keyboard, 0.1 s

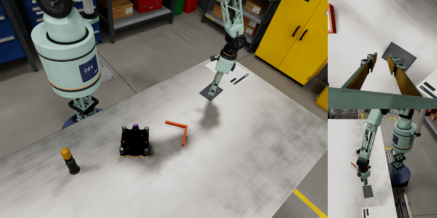R 393 922 958, -10 99 -10, 32 13 94, 44. Base. Camera 1011, 7 76 64, 100 -9 0

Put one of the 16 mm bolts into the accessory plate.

> d9 f2 w7 q3 l1
